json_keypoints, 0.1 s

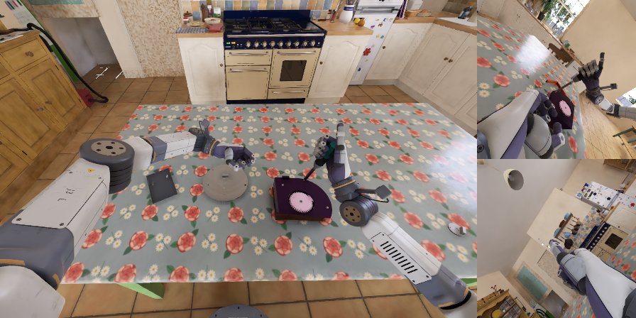R 528 -206 1045, 43 85 29, 81 -51 30, 0, tips 67 94 79, 22 42 72, 5 38 69, -11 35 66, -27 38 68. L 540 -30 905, -84 -50 -21, -53 84 11, 4, tips 17 -33 106, 18 -61 107, 6 -43 74, -10 -40 66, -21 -39 59. Base. Camera 130 0 1390, 68 0 -73, 0 -100 0
{"right": {"points": [476.3, -308.9, 1010.3, 519.9, -201.3, 1042.3, 536.0, -211.5, 1048.2], "thumb": [67.4, 93.9, 79.3], "index": [22.0, 41.7, 72.5], "middle": [4.8, 37.5, 68.9], "ring": [-11.3, 34.6, 66.4], "little": [-27.3, 37.9, 67.9]}, "left": {"points": [640.6, 30.2, 930.0, 533.7, -20.3, 906.3, 546.4, -40.2, 903.6], "thumb": [17.1, -33.3, 105.9], "index": [18.0, -61.0, 107.4], "middle": [5.8, -43.1, 73.8], "ring": [-9.8, -40.4, 66.2], "little": [-21.0, -38.8, 59.4]}, "base": [0.0, 0.0, 0.000]}

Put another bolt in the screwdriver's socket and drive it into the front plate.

{"right": {"points": [475.2, -309.9, 1010.5, 518.8, -202.2, 1042.0, 535.0, -212.3, 1047.9], "thumb": [64.0, 95.7, 79.3], "index": [22.1, 41.8, 69.0], "middle": [4.9, 39.4, 64.0], "ring": [-11.3, 35.9, 61.9], "little": [-27.5, 39.0, 64.4]}, "left": {"points": [640.4, 30.3, 930.2, 533.5, -20.2, 906.5, 546.1, -40.1, 903.8], "thumb": [17.0, -33.1, 105.9], "index": [17.8, -60.9, 107.3], "middle": [5.7, -43.2, 74.0], "ring": [-9.9, -40.5, 66.3], "little": [-20.8, -38.8, 59.4]}, "base": [0.0, 0.2, 0.000]}
